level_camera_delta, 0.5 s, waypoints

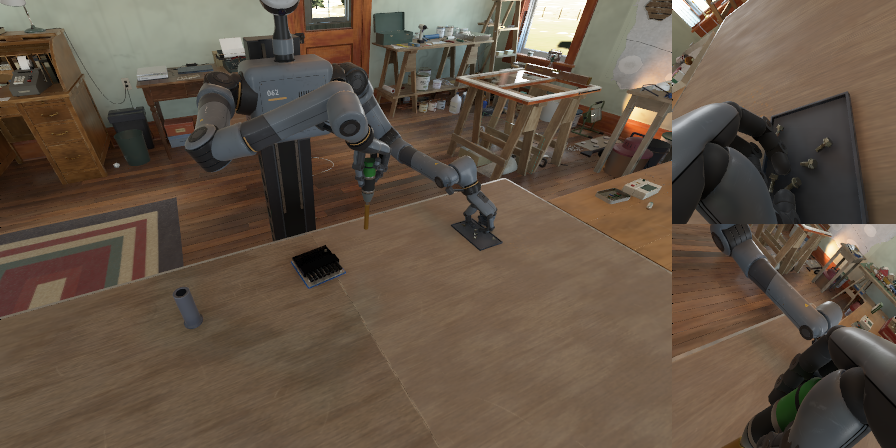R 81 424 766, 0 100 2, 71 -1 70, 26, tips 17 18 124, 25 59 125, 6 62 124, -14 43 56. L 482 714 907, -1 100 -1, -77 0 64, 5, tips 17 -32 108, 25 -61 109, 6 -44 75, -13 -41 67. Base. Camera 722, -1 60 80, 100 2 0

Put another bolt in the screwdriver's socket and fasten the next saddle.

R500499500500500500485t502529492i500489496m500484492r500500500 L500506500500500500501t500500500i500501500m500500500r500500500 B500500500
